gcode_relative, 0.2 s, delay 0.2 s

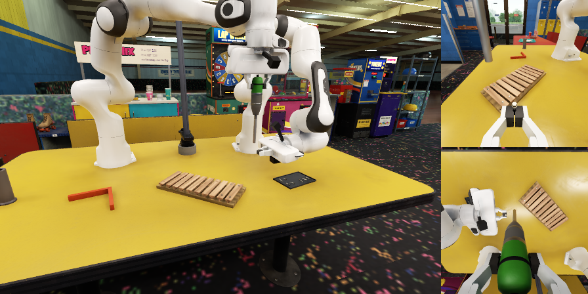R 492 160 379, -1 1 -100, 1 -100 -1, 36. L 457 209 133, 0 -99 -11, -100 0 0, 2. Camera 1155 -174 401, -91 29 -30, 30 95 1

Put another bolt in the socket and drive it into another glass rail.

T1 G91 G1 X-3.4 Y5.5 Z-8.5 A-0.1 B0.0 C-0.2 S0.1
T2 G91 G1 X0.0 Y0.1 Z0.0 A0.0 B0.0 C0.0 S0.0
